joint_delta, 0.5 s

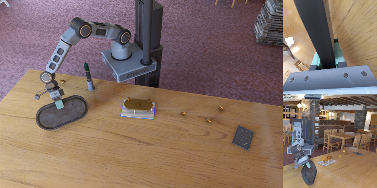R joints -15 54 79 45 48 -16, 581 248 127, -2 55 -84, 0 -84 -55, 23. Torso joints 530. Base. Camera 536 1170 1088, -33 -59 -73, -88 48 1

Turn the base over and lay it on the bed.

R406506385202553820490 B500500500
